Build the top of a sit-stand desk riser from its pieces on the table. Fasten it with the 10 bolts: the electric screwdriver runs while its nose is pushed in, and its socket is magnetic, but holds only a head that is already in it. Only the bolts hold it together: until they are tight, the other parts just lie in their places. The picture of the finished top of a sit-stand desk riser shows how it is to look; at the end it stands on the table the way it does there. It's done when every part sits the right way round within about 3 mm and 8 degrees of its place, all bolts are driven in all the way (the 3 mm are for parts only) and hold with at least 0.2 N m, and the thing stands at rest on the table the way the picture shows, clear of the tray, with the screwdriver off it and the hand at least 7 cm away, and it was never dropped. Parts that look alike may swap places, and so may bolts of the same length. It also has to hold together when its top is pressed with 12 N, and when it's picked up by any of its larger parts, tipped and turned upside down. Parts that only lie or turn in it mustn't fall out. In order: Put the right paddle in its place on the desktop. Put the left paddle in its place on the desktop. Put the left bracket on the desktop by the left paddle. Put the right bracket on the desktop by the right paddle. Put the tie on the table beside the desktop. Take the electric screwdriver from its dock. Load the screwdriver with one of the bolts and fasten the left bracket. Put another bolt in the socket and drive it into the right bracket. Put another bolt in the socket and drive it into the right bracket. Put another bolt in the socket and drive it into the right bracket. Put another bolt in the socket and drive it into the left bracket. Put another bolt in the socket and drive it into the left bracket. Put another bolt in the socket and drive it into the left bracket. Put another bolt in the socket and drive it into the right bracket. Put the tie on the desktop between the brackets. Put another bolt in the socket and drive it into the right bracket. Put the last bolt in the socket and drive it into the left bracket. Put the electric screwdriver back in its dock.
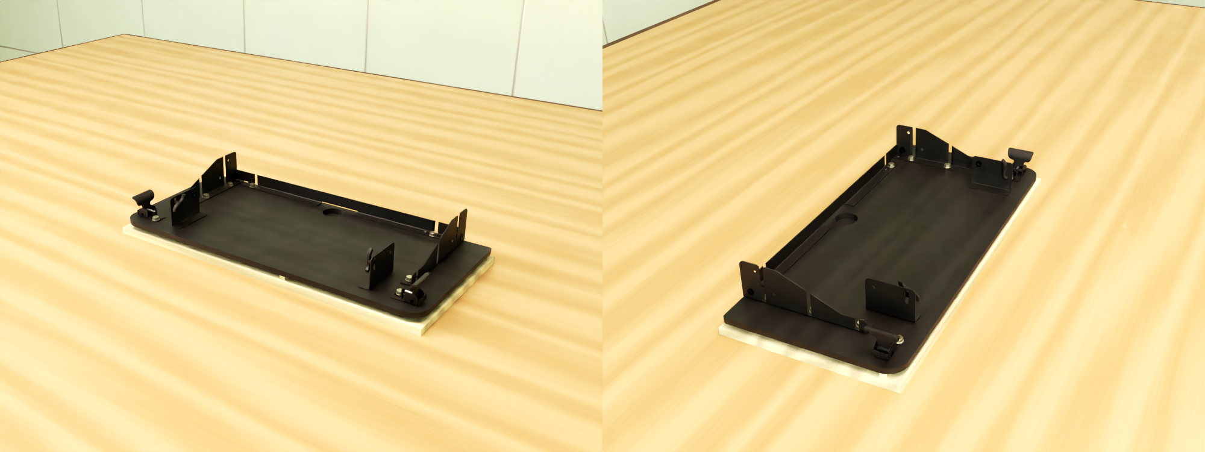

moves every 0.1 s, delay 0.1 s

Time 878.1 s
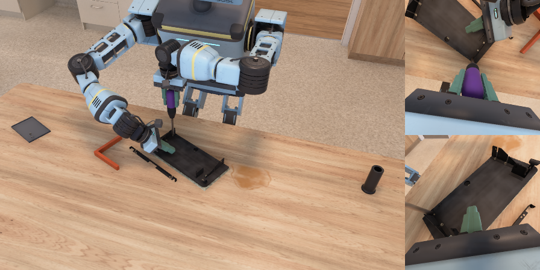C540 R476729496571569516522501403000e390670545 L474694522500600500404500529034e541638485

hold
hold
L500500500
hold
hold
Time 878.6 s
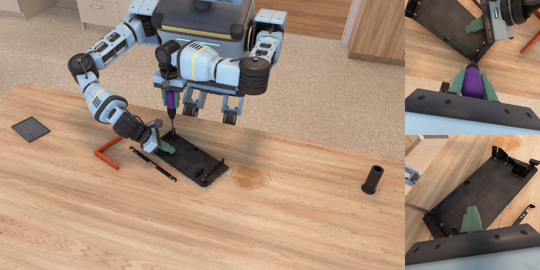C540 R476729496571569516522501403000e390670545 L474695522500600500404500529034e541638485

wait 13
R500501500 L501500499
R501503500
R501503500 L501500499
R500502499 L501500498
R499502499 L501500499
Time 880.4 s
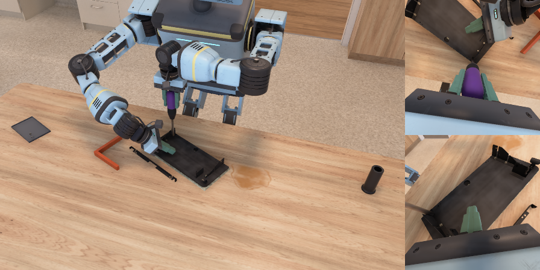C540 R476730496571569517522501403000e390671544 L474695522499600501404499529034e542639485

L501500500
R500501500 L500500501
L499500501
R499501500 L499500501
L499500501
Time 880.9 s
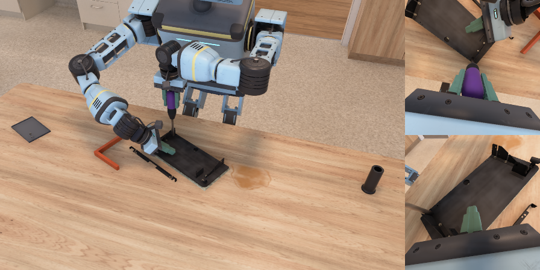C540 R476730496571569516522500403000e390671544 L474695522500600500404499529034e542639485

R500502500 L499500500
hold
L500500499
hold
L500500499
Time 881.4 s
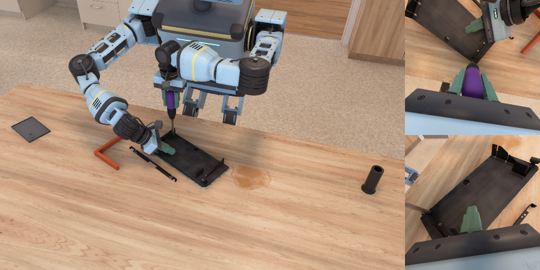C540 R476730496571569516522500403000e390671544 L474695522500600500404500529034e541639485

hold
L501501500
L501502500
L500504499
L499505499
hold
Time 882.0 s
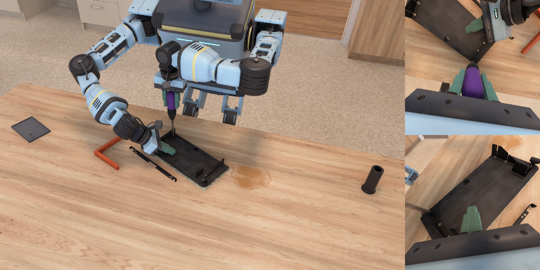C540 R476730496571569516522500403000e390671544 L474695522499600501404499529034e542639485

L500504499
hold
hold
hold
L500504500
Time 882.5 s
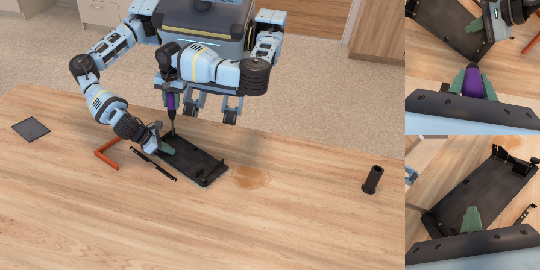C540 R476730496571569516522500403000e390671544 L474696522500600501404499529034e542639485

hold
hold
hold
L501504500
hold
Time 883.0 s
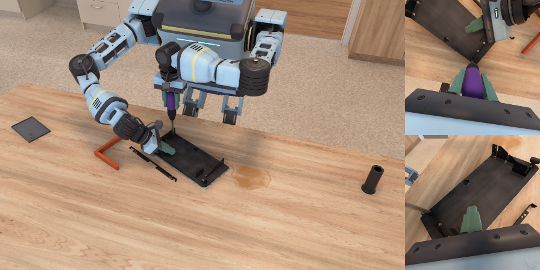C540 R476730496571569516522500403000e390671544 L474696522500600500404500529034e541639485

hold
hold
L500504500
hold
L500504499
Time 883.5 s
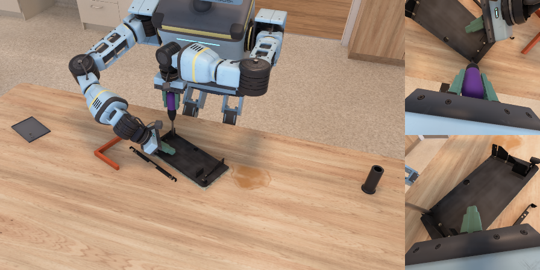C540 R476730496571569516522500403000e390671544 L474696522499600500404499529034e542640485

L500504499
hold
hold
hold
hold
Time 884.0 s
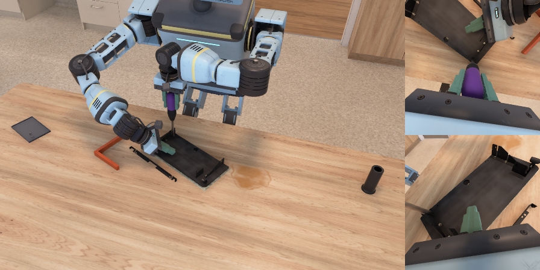C540 R476730496571569516522500403000e390671544 L474696522500600500404499529034e542640485

hold
L500504499
hold
hold
hold
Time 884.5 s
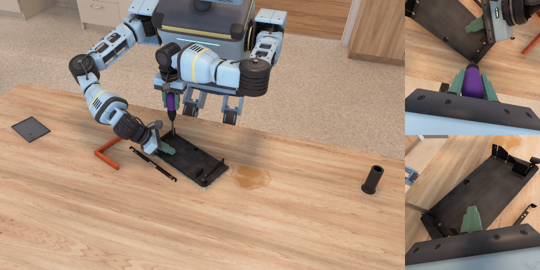C540 R476730496571569516522500403000e390671544 L474696522500600501404499529034e542640485

hold
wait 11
L500502500
L500499500
L500498500
hold
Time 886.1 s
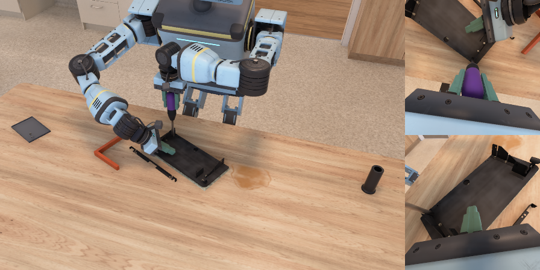C540 R476730496571569516522500403000e390671544 L474696522500600500404500529034e541640485

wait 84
L500499500
R500503501 L500497500
L500493499
L501488499
L502479498
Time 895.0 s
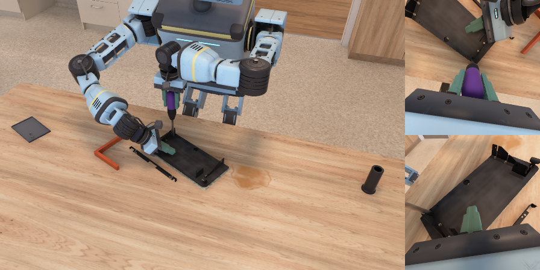C540 R476730496571569516522500403000e390671545 L474695522499600500404499529034e542639485

L504472495
L513474484
L523483472
L530489466
L532491465
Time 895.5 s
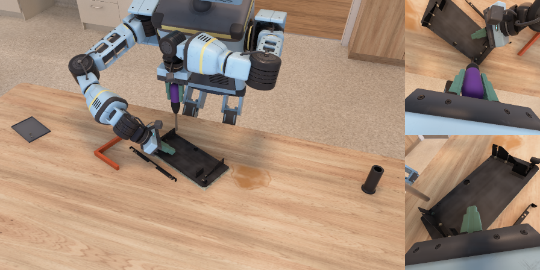C540 R476730496571569516522500402000e390671545 L480683515499600500404499529034e550634484

R500501500 L531491466e541497498
R499497500e499497499 L530490466
R498488499501502502500 L530490465e537498501
R496481500503504506514 L531492465
R493473495504508511506 L530488466
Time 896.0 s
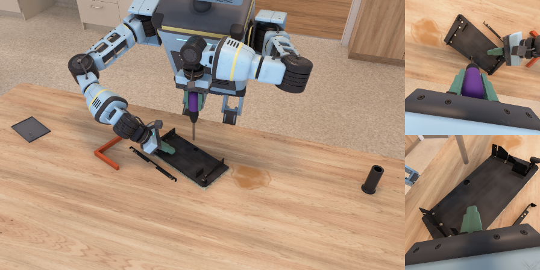C540 R475729496570569516521502402000e389670544 L497679496500600501404500529034e573634482

R489478494508513517504 L531491466
R486483492509517520500 L530492465e529499507
R485489491508518520506 L530492466
R485496491506519520500 L530492468
R485502493505520520503 L530494469
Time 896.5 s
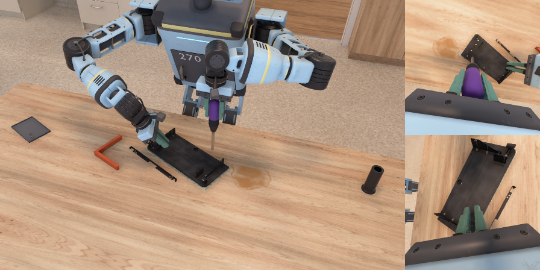C540 R469717492549586511493516402011e390650540 L514673477499600500404499529034e589633486

R486501491503520520500 L525491473
R485506491502521520500 L518494480
R485512491501521519500 L510496489
R485517492499521517500 L503498496
R488518495499517514500
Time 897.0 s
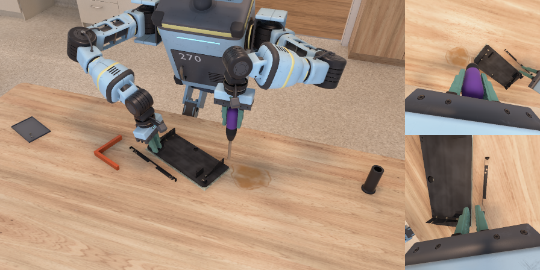C540 R461720488517599503450511414014e398639534 L526671465500600501404500529034e597634488

R491516496499512510500
R495510497499507506500
R498504499
hold
hold
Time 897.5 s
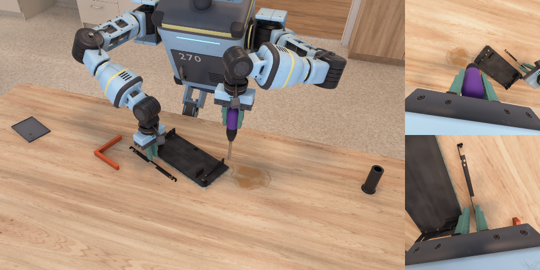C540 R457727486501600500433501426014e403639530 L526671464500600501404500529034e597634488

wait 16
R500503500
R500509501
R501512501499500501500
R501512500
R500510500
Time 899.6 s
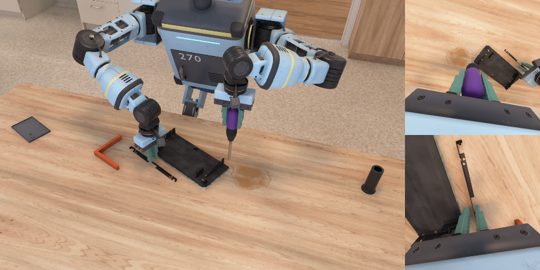C540 R457730486500600499433500426014e404641530 L526671464500600501404500529034e597634488

R499508500
R500505500
R500503500
hold
R500501500
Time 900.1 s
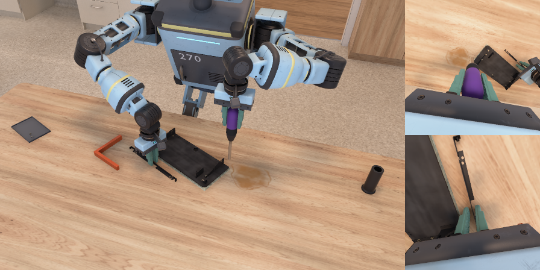C540 R457734486500600499433499426014e405643529 L526671464500600501404500529034e597634488

hold
hold
R500500501500500500486
hold
R500500500
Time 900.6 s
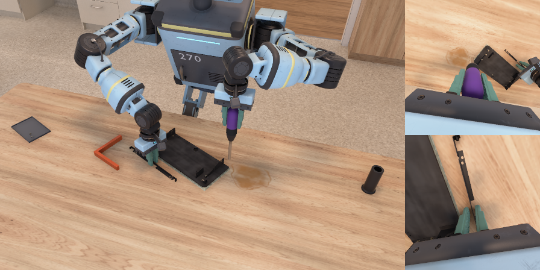C540 R457734486500600499433499426011e405643529 L526671464500600501404500529034e597634488

hold
hold
hold
hold
hold
hold
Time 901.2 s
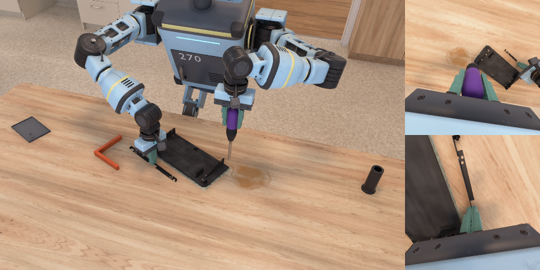C540 R457734486500600499433499426000e405643529 L526671464500600501404500529034e597634488

hold
hold
hold
hold
hold
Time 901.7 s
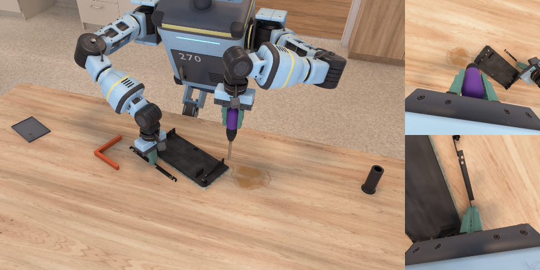C540 R457734486500600499433499426000e405643529 L526671464500600501404500529034e597634488

hold
hold
hold
hold
hold
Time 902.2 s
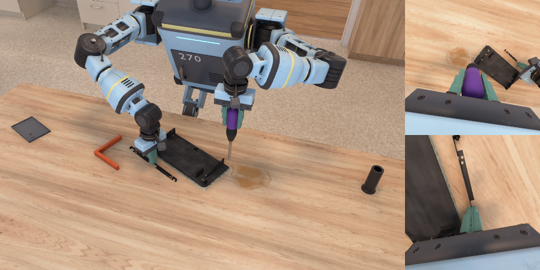C540 R457734486500600499433499426000e405643529 L526671464500600501404500529034e597634488

hold
hold
hold
hold
hold
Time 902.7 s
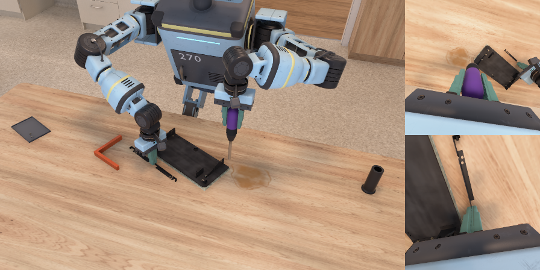C540 R457734486500600499433499426000e405643529 L526671464500600501404500529034e597634488

hold
hold
hold
hold
hold
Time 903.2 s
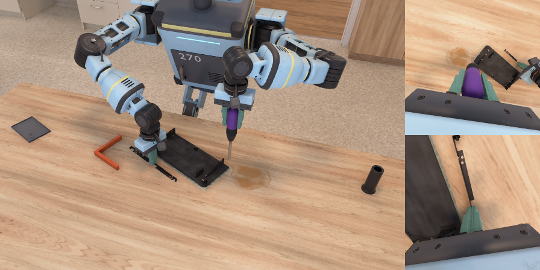C540 R457734486500600499433499426000e405643529 L526671464500600501404500529034e597634488

hold
R501494500
R502484501
R508473503500502500500
R516464505500503500500
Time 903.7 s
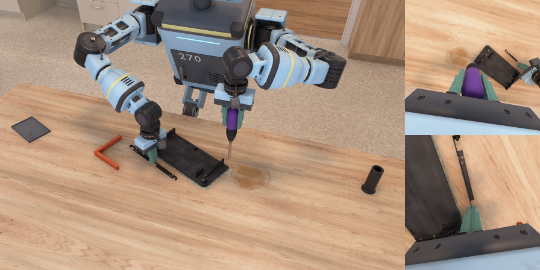C540 R458731486500600499433499426000e404641530 L526671464500600501404500529034e597634488

R524461508500504500500
R528461510501506500500e512475497
R533467511501507499500
R539475512500507499500
R541487514500508500500
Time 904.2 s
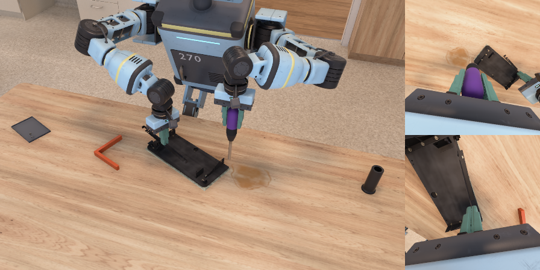C540 R471711490501600499426500432000e409629528 L526671464500600501404500529034e597634488

R541499514501509500500
R537514513501508499500
R530527512500506499500e526512490
R519528509500504499500
R509522504
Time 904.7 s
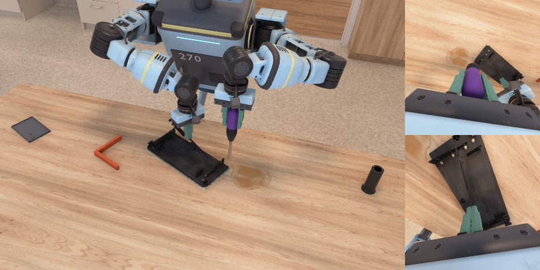C540 R492714498501600500417501444000e424630523 L526671464500600501404500529034e597634488

R503513501
R500504500
hold
hold
R500500500
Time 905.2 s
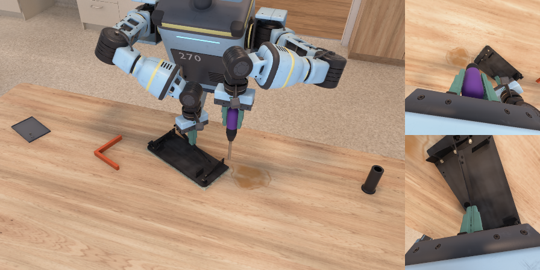C540 R494721499502600500417502445000e427634522 L526671464500600501404500529034e597634489

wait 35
R500501500
R500503499499500501500
R500505499
R500506500
R500508500
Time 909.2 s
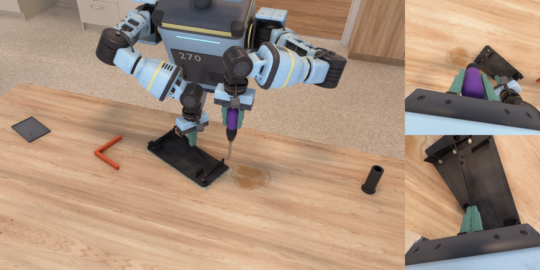C540 R494722499501600500417500445000e427634521 L526671464500600501404500529034e597634489

R500510500
R499511500
R499511500
R501510501500499500500
R503506503500496500500
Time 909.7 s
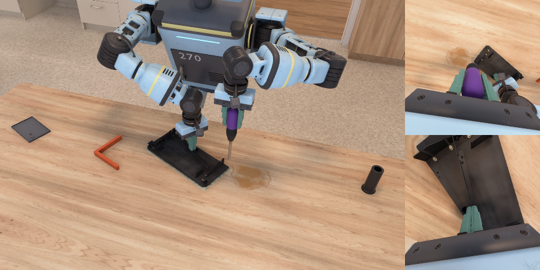C540 R494728499501600500417500445000e428638521 L526671464500600501404500529034e597634489

R504503505500494500500
R504501506500494500500
R504501506500494500500
R504500505500494500500
R504500504500495500500
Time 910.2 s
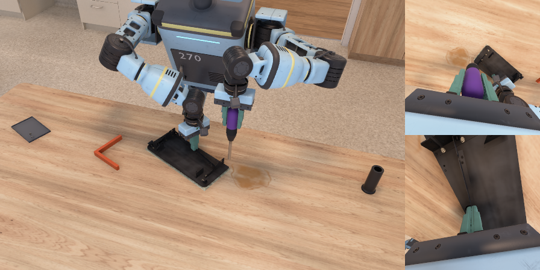C540 R496729501501600500423500436000e430639521 L526671464500600501404500529034e597634489

R504501504500495500500
R504501504500496500500
R503500504500496500500
R502499503500496500500
R502500502500497500500
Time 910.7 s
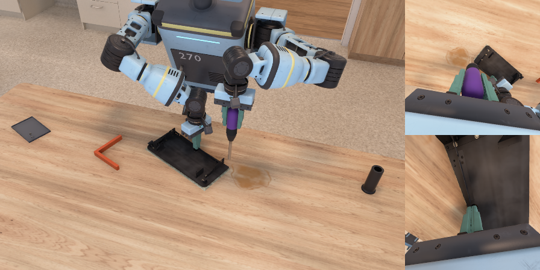C540 R498730503501600500429500430000e431639520 L526671464500600501404500529034e597634489

R502500502500498500500
R502500503500498500500
R502500503500497500500
R502500502500497500500
R501501502500498500500
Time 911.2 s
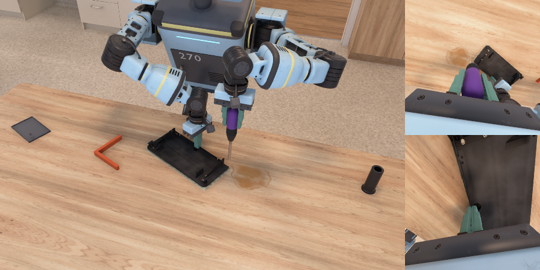C540 R499730505501600500433500426000e432639520 L526671464500600501404500529034e597634489

hold
R500502500
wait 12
R500501500
hold
hold
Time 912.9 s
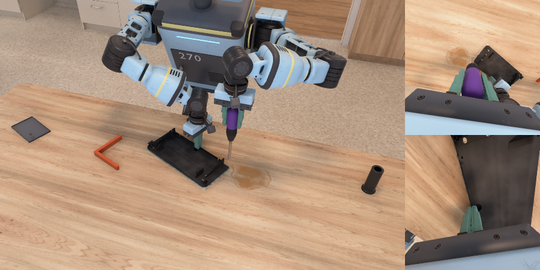C540 R499731505501600500433500425000e432640520 L526671464500600501404500529034e597634489

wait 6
R500501501500500500514
R500501501500500500507
hold
hold
hold
hold
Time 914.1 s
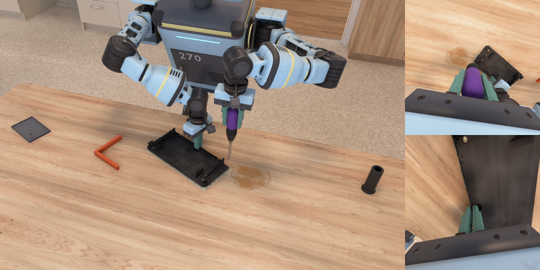C540 R499731505501600500433500425004e432640520 L526671464500600501404500529034e597634489

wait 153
R500498500500500500506 L498499501
R500491500 L490500503501500501500
R496484500500502500500e494486501 L480502505501500502500
R485478501500507499500 L468504509502500504500e480504492
R473477503500513500500 L460505512502500505500
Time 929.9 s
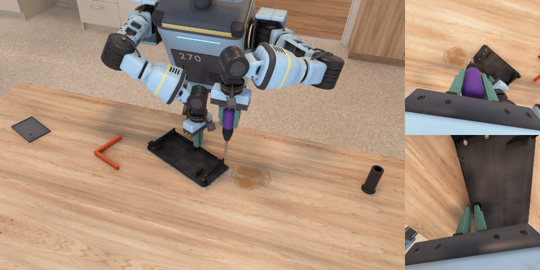C540 R498727505501600500433500426010e431637520 L522672465498600501404498529034e594635487

R462480503500519500500 L455503514502500505500
R456489505501522500500 L454506515503500505500
R454493505501524500500e461487518 L454505514503500505500
R453493505500525500500 L454504513502500505500
R453495506500525500500 L455504512502500506500
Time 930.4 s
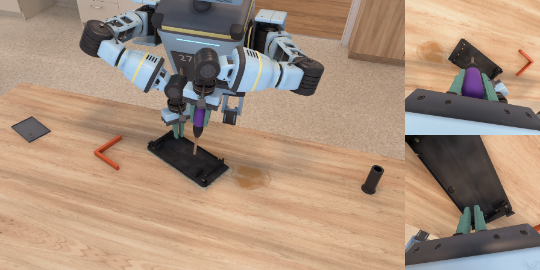C540 R478718507501600500411501455010e412629527 L498675473489599507405488529034e577637483

R452498506501524500500 L455506512503500506500
R452496504500524500500 L456503512502500505500
R453496504500525500500e468493528 L459503512502500504500
R454497503501525500500 L468502510502500504500
R454498502501524500504 L479500506501500503500
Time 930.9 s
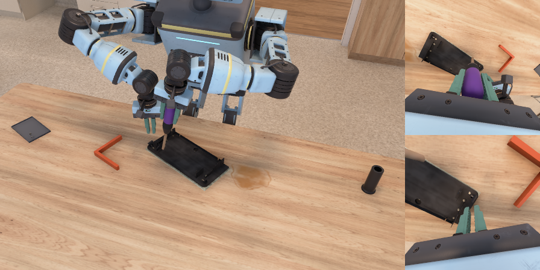C540 R452716509502600499400502501010e391625542 L473678479480597511407478528034e559639482

R453500503501524501500 L489500503
R452500504500524501500 L495499502500500501500
R451501504500525500500e473511536 L498499501
R452501504500525500500e474518537 L499499501
R451502505500525500500
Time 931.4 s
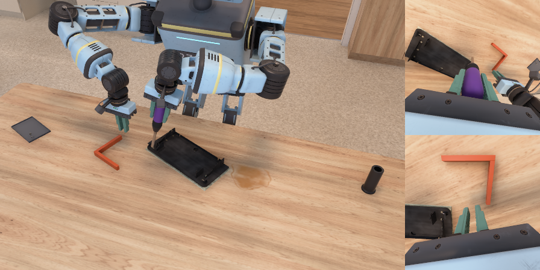C540 R425716511501600499412502547014e375628560 L466678481477597512407475528034e554640482

R451502505500524501503 L499498500
R452504506501524501500e486512530
R452503504500524500497 L500499500
R452504504500525500500 L500498500
R453503503500525501500
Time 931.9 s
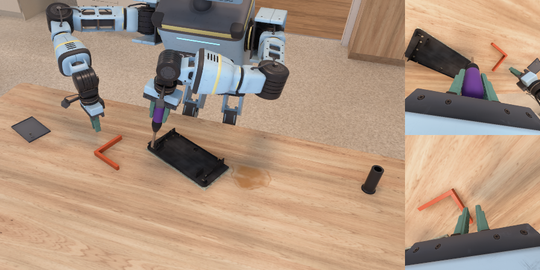C540 R399717513501600499443501582014e365635578 L466678481477597512407475528034e554640482

R453504503500524501500
R453506503500524500500 L500499500
R453507505500525500500
R453507506500525500500
R454507505500524501500e499502504
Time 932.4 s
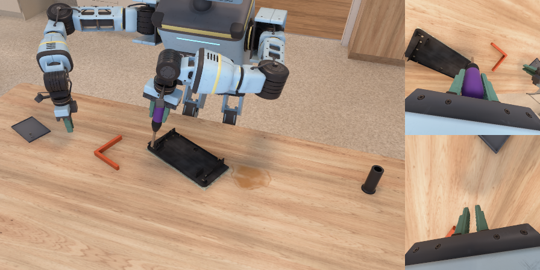C540 R372720515501600499487501599014e363639588 L466678481477597512407475528034e554640482

R455507504500524501500
R455507503500524500500
R455510504500524500500
R455511503500523501500
R459511503500521501500
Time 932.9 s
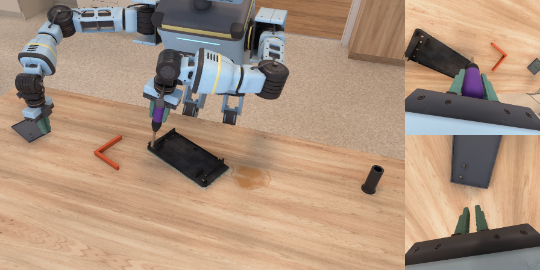C540 R347724517501600499533501594014e363642588 L466678481477597512407475528034e554640482

R468509501500516500500
R479507501500510500500
R490503500500505501500
hold
hold
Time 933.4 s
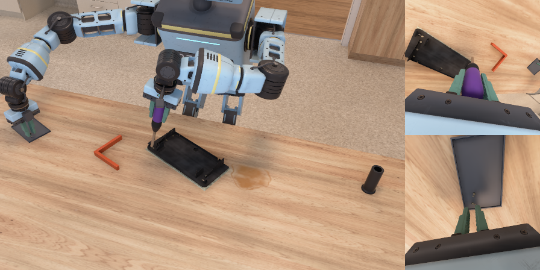C540 R332729518501600499557500582014e364645582 L466678481477597512407475528034e554640482

hold
hold
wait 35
R500502501500501500500
R501506503500505500500
R501509503500508500500e501500499
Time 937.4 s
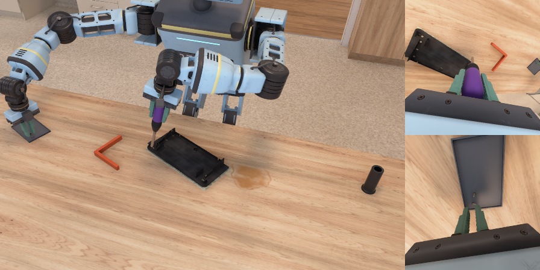C540 R332729518500600499557501582014e364645582 L466678481477597512407475528034e554640482

R500509502500506500500
R500508501
R500508501500501500500
R500504499
R500503500
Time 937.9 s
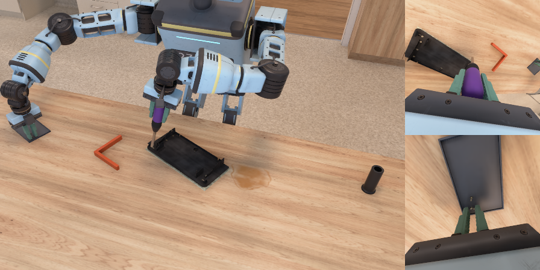C540 R332734519500600500564500577014e364646581 L466678481477597512407475528034e554639483

R500502500
hold
R500501500
hold
R500501501500500500497
R500501501500500500496
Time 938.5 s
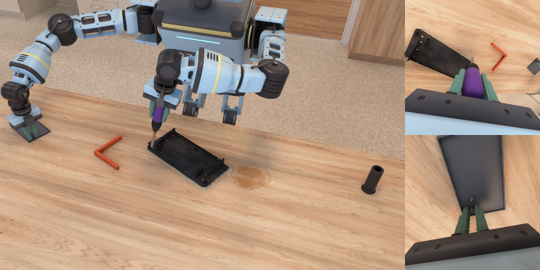C540 R332735519500600499564501577014e364647581 L466678481477597512407475528034e554639483

hold
R499501500500500500497
hold
hold
hold
